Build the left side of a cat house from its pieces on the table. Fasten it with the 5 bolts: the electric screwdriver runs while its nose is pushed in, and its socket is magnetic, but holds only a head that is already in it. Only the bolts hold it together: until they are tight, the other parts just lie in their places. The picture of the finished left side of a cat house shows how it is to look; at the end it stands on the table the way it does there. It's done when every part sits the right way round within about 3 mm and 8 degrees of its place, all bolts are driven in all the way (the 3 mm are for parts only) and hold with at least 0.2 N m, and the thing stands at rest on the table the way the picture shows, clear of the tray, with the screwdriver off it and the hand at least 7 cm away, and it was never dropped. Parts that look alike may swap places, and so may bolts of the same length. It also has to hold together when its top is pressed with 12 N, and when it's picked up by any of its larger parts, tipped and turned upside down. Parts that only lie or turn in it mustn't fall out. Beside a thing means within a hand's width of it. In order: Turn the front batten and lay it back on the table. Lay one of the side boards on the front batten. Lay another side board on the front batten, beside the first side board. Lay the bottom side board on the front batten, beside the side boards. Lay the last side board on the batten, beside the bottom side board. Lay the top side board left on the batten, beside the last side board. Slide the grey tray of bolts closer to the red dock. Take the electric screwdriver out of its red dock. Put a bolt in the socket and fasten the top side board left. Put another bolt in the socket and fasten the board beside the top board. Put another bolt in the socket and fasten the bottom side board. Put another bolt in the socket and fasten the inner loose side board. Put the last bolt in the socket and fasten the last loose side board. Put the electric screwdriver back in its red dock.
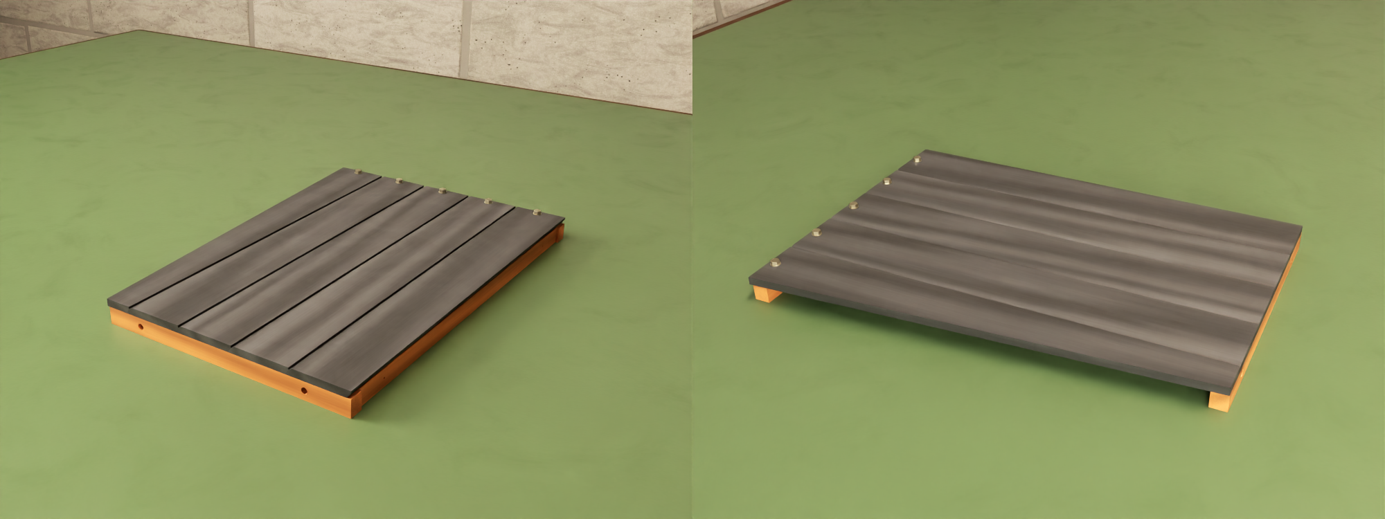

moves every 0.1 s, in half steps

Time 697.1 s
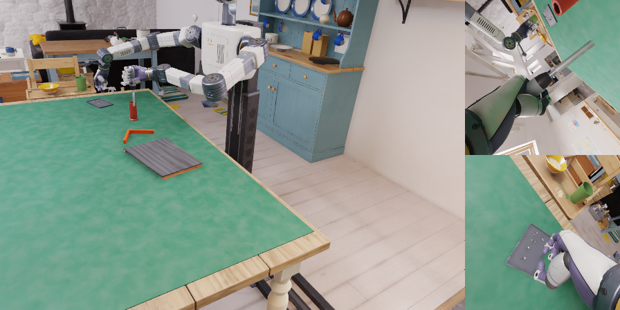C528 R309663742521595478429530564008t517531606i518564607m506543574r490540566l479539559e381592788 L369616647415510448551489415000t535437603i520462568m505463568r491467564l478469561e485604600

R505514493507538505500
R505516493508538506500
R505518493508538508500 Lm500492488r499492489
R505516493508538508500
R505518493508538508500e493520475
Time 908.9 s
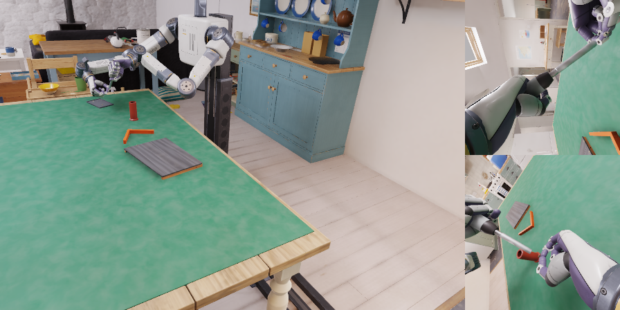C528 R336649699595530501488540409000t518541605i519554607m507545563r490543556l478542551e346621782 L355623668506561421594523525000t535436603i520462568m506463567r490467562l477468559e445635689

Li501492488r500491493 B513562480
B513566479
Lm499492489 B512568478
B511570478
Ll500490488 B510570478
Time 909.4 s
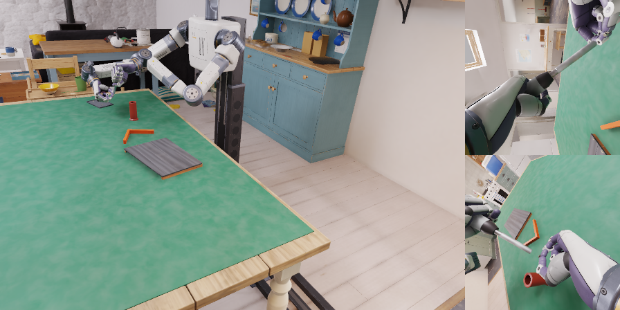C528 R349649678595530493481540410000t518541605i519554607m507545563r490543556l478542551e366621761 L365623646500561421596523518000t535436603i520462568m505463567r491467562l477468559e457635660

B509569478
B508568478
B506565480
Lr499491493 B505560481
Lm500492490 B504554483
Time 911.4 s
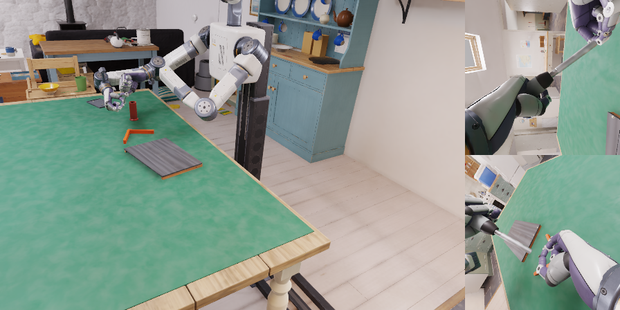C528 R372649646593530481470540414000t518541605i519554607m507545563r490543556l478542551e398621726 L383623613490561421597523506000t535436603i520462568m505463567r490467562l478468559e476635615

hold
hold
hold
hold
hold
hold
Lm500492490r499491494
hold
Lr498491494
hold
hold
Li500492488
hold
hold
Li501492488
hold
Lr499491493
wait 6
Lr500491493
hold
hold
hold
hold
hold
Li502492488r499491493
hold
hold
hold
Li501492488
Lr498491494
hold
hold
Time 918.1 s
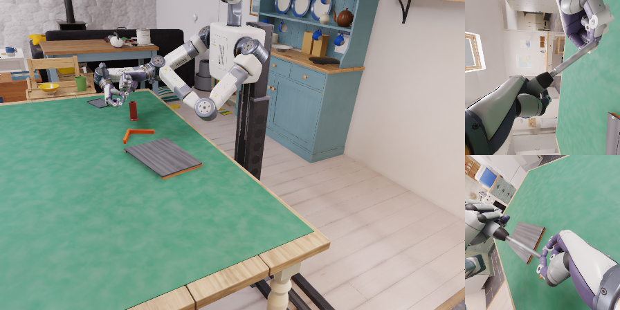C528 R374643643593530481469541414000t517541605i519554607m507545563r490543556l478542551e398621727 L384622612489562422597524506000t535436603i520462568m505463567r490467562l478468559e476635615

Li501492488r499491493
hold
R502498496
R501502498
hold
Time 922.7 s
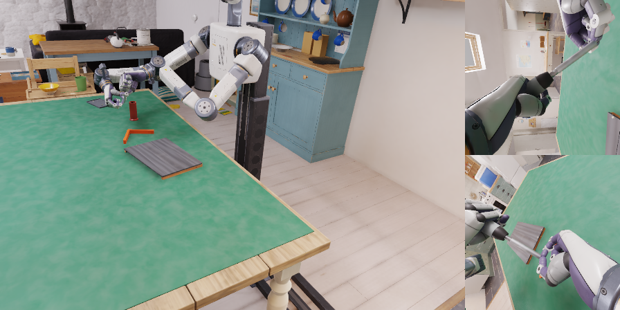C528 R374643643593530481470540414000t518541605i519554607m507545563r490543556l478542551e398621726 L384623612489562422597524506000t535436603i520462568m505463567r490467562l478468559e476635615

Lr499491494
hold
Lm500492490
hold
Lr500491493
hold
Li500491489
hold
Lm500492490
hold
R502498496t502507496i501493496 Li501492488
Rt500500501i500499500
Rt500498500i500502500 Lr499491494
Rt500495500i499504500
R503496499i499504499
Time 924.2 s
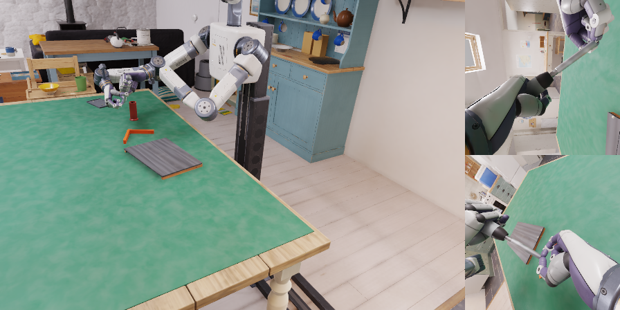C528 R374644643593530481470540414000t517540605i519555607m507545563r490543556l478542551e398621726 L384623612490562422597524506000t535436603i520462568m505463568r491467562l478468559e476635615

Li502492488
Ri500502500m500500501
hold
Lr498492493
Rr500499501l500500501
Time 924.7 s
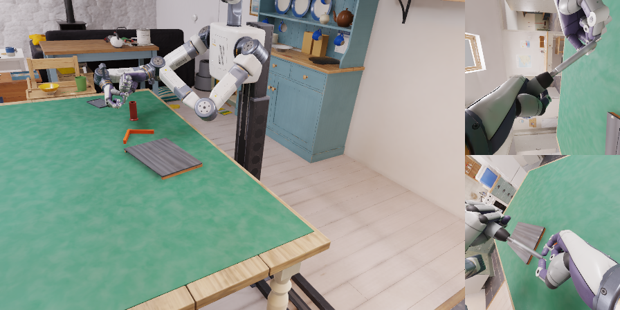C528 R374643643593530481470540414001t517536605i519559607m507545563r490543556l478542551e398621726 L384623612490561422597523506000t535436603i520462568m505463568r490467562l478468559e476635615

R499502502t500499500m500499503r500498503l501498502 Li501492488
R498506504
R497510507l501499502 Lm501492490
R493516510m500500503r500500502
R493518512t500499501m500500505r500500503l501499502
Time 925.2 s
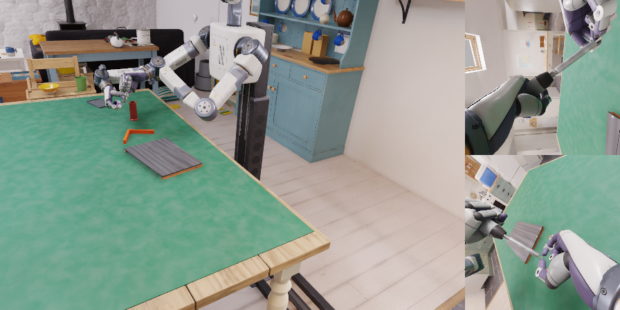C528 R373646645593530481470540414001t517535605i519559607m507544568r490541560l478540554e398621726 L384623612490561422597523506000t535436603i520462568m506463568r490467562l478468559e476635615

R493518512m500500506r500500503l501498503 Lr499491493
R493516510i499501501m500500505r500501503 Lm500492490
Rr500500502
Ri500500501r500500502l500500502
Rm499500501 Lm499492490
Rr500500502 Lr500491494
Rr500499501l500500501
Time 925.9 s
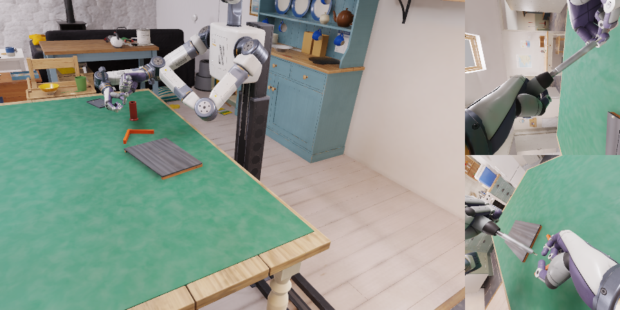C528 R372648646593530481470540414002t517534606i518560608m506544574r490541565l479539558e398621726 L384623612490561421597523506000t535436603i520462568m505463568r491467562l478468559e476635615

Rr500499501 Li501492487
Rr500499501
hold
hold
hold
Lr499492493
hold
hold
Lm500492489r498491493
hold
hold
hold
Lr499491494
hold
hold
hold
Ll499491489
Li500492488
hold
hold
hold
hold
hold
Li501492487r500491493l500491488
Lm500492490
hold
hold
hold
hold
Li502492488
Lr499491493
hold
hold
hold
hold
Lr498491494
Li501492488
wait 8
Lr499491493
Li500492488
hold
Ll500490488
Lr500491493
hold
hold
Li501492488
hold
hold
Lr499491493
hold
hold
hold
Li502492488
Lr498491494
hold
hold
hold
hold
hold
hold
Li501492488
hold
hold
hold
Lr499492493l499491488
hold
hold
Lr500491493
Li500492488
hold
hold
hold
hold
hold
Lr499491494l500490488
Li501492487
hold
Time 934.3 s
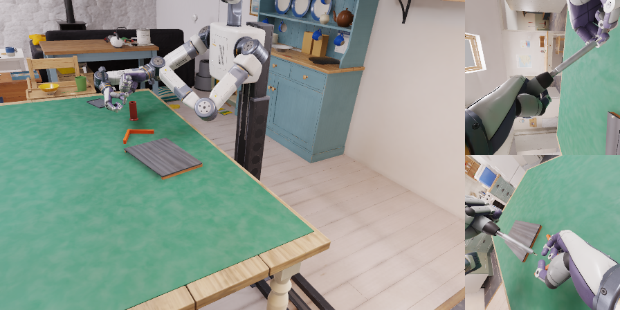C528 R372648646593530481470540414002t517534606i518560608m506544574r490540566l479538559e398621726 L384623612490561421597523506000t535436603i520462568m506463567r491467562l478468559e476635615

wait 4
R499504502 L503500499498502499500r498491493
R498508504t500497500i499504500 L506504496494506498500i502492488
R504516502498498506500t499485500i498515499 L511510489489510495500
R510522496497498512500t498481506i497525510 L518516484484514496500
R522528485496496520500t499479514i496531517 L524520475478518495500
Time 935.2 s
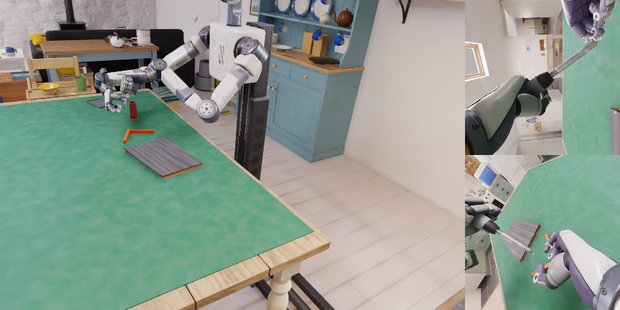C528 R372651646592534482469538413021t516522608i516573611m506544574r490540566l479538559e399622727 L385625610486555418598521498000t535436603i520462568m506463567r490467562l478468559e480636611

R532532477495494526500t499472517i499530514 L527524472473522493500
R541536465492492534500t500473510 L528524471472524490500
R548536459491492537500t500481502i501508499 L528526471472526490500i501492488
R551534457491492537500t499491498i500503499 L528524471472524490500
R551534457491492537500i500503499 L529526469472524490500r499491494
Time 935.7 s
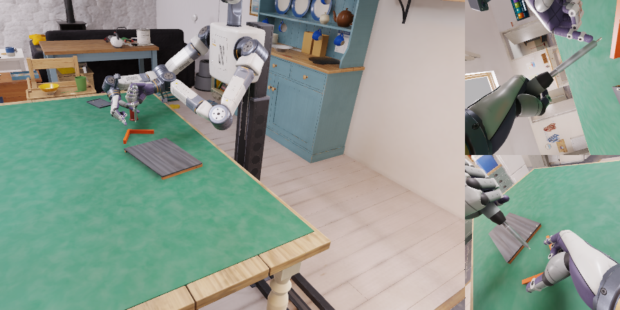C528 R382661638581557484466523409068t516490624i515602625m506544574r490540566l479538559e405630729 L392631603472535411596510474000t535436603i520462568m506463567r490467562l478468559e495637597

R552536455491492537500 L529526469471524492500
R552536455490494539500t500499500 L529524469471526492500
R550534460491494535500e521522507 L527524472473524491500
R542528468493494532500 L524520475477520492500
R530520476495496522500 L517514481485514494500r500491493
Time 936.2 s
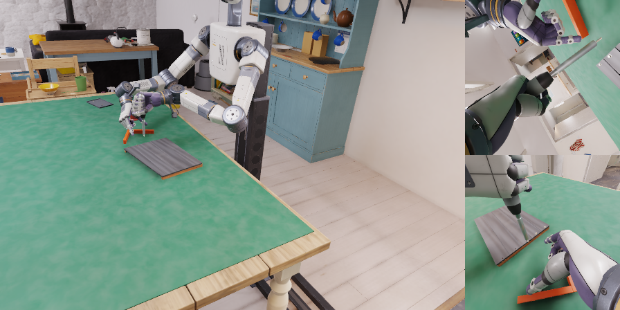C528 R394670628560578484468506406072t515488623i515606624m506544574r490540566l479538559e410636730 L398636595456515412589494455000t535436603i520462568m506463567r490467562l478468559e510632585

R520514483496496516500 L510510487491510496500m499492490
R512510492 Ll499491489
L502502496498502499500i500492488
hold
hold
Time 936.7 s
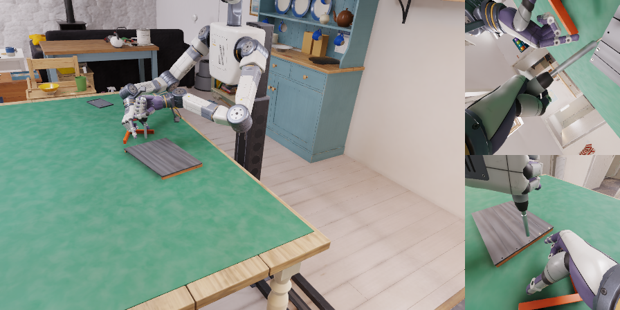C528 R396672625555582484469502405072t515488623i515606624m506544574r490540566l479538559e412637730 L399638594452511413586490451000t535436603i520462568m505463567r491467562l477468559e513631583

hold
Lm500492490r499491493
hold
hold
Li501492488
Ll500491488
L502498501501500498500
Lr498491494e495494496
hold
L500500500m500492490
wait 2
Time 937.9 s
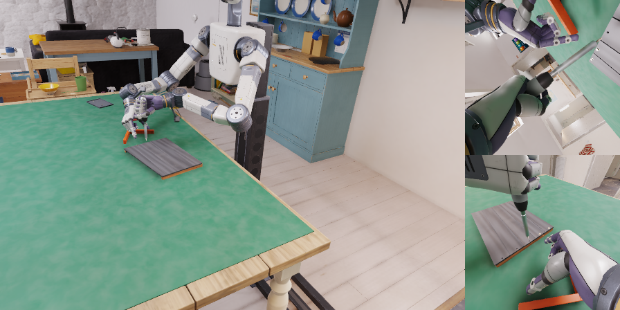C528 R396672625555582484469502405072t515488623i515606624m506544574r490540566l479538559e412637730 L399638594452512413586490451000t535436603i520462568m505463567r490467562l478468559e513630582

hold
Li502492488r499491493
hold
hold
hold
Lr500491493
Li501492488l500490489
hold
hold
Lr499491494
hold
hold
hold
hold
Li500492488
hold
hold
hold
hold
Lm501492490r498492493
hold
Li501492488
hold
Lm500492490
hold
Ll499491488
Lr499491494
Lm499492490
Lr500491494
hold
hold
hold
hold
Li502492488
hold
hold
hold
hold
Li501492488r499492493
hold
hold
Lm500492490l500490488
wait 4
Li500492488
hold
hold
hold
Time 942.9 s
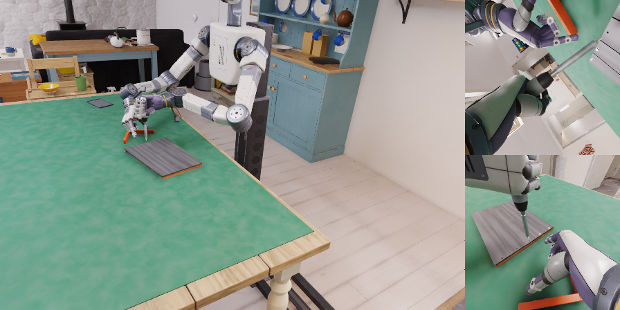C528 R396672625555582484469502405072t515488623i515606624m506544574r490540566l479538559e412637730 L399638594452512413586490451000t535436603i520462568m505463567r491467562l478468559e513630582

hold
Lr498491494l500491489
Li501492488
hold
L497504501
L497510501r499491494
L497510501
L499508502
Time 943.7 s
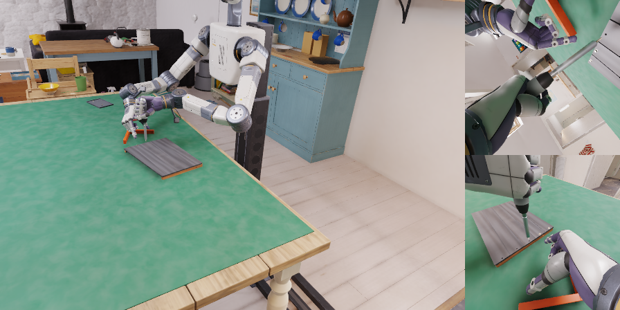C528 R396672625555582484469502405072t515488623i515606624m506544574r490540566l479538559e412637730 L399639594452512413586489451000t535436603i520462568m505463567r490467562l478468559e513631583

L500504500
L500504500
Lr500491493
Ll499491489
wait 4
Li502492488m501492489
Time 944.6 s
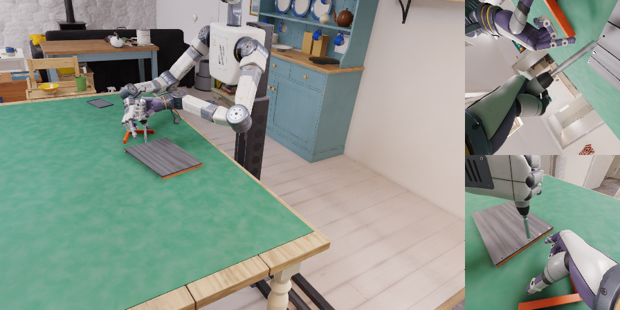C528 R396672625555582484469502405072t515488623i515606624m506544574r490540566l479538559e412637730 L399640594452512413586489451000t535436603i520462568m505463567r491467562l478468559e513631583

hold
hold
Lr499491494
Li501492488m500492490
Ll500490489
hold
Lm499492490r498492493
hold
hold
hold
hold
Li500492488
Lr499491494
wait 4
Li501492488r500491493
Ll499491488
hold
hold
hold
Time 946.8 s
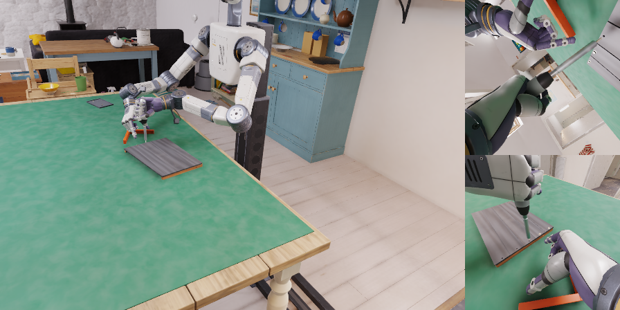C528 R396672625555582484469502405072t515488623i515606624m506544574r490540566l479538559e412637730 L399640594452512413586490451000t535436603i520462568m505463567r491467562l478468559e513631583

hold
hold
hold
Lm500492490r499491494
hold
hold
Ll500491488
Li502492488
hold
Lr498492493
hold
Li501492488
hold
hold
Lr499491494
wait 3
Ll500490489
Lr500491494
hold
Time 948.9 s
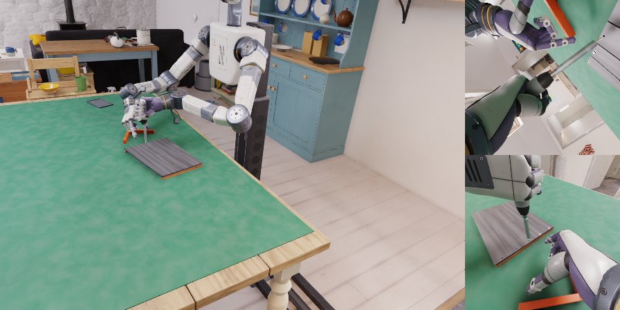C528 R396672625555582484469502405072t515488623i515606624m506544574r490540566l479538559e412637730 L399640594452512413586490451000t535436603i520462568m505463567r491467562l478468559e513631583

Li500492488
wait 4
Lr499492493
hold
Li501492488
hold
hold
Ll499491489
Lr498491494
hold
hold
hold
L500500500
L500502500
L499504502r499491493
L499504502
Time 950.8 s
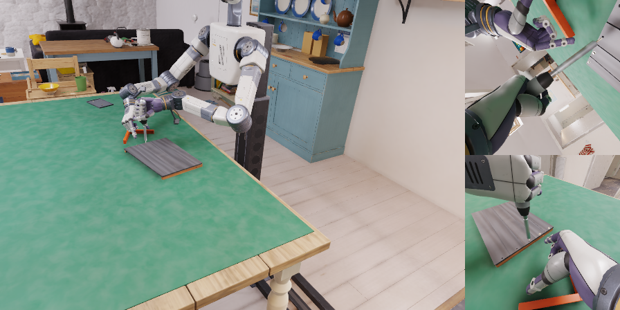C528 R396672625555582484469502405072t515488623i515606624m506544574r490540566l479538559e412637730 L399640594452512413587490451000t535436603i520462568m505463567r490467562l478468559e513631583

hold
L500502500r500491493
L500502500
L500504500i502492488
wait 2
L500504500
Li501492488
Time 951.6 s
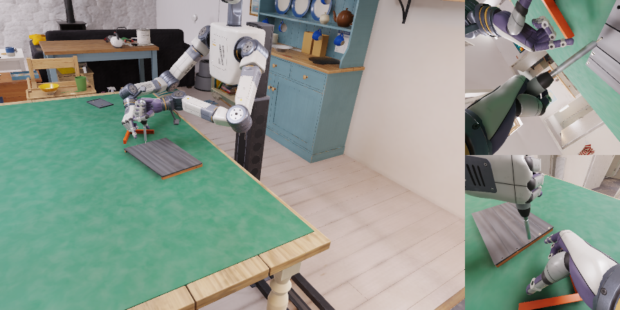C528 R396672625555582484469502405072t515488623i515606624m506544574r490540566l479538559e412637730 L399641594452512413586490451000t535436603i520462568m505463567r491467562l478468559e513631583

L501504503r499491494
Ll500491488
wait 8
Lr498492493
Li500492488
Ll500490489
hold
hold
Lm501492489
Li501492488r500491494
hold
hold
hold
Lm500492490
hold
hold
hold
Lm499492490
hold
hold
Li502492488
hold
Lr499491494l499491489
hold
hold
Li501492488
